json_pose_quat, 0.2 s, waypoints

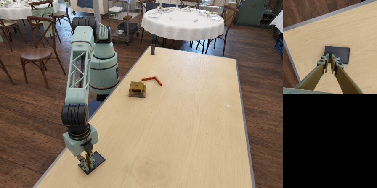R 14 -1035 27, -1 0 -100, 76 65 0, 10. Base. Camera 211 -1591 867, 8 80 -59, 100 -9 2
{"arm": {"position": [0.014, -1.035, 0.027], "rotation": [0.004, -0.417, -0.909, 0.000], "gripper": 0.010}, "base": [0.000, 0.000, 0.000]}

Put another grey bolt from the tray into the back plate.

{"arm": {"position": [0.008, -1.029, 0.038], "rotation": [0.004, -0.418, -0.909, 0.000]}}
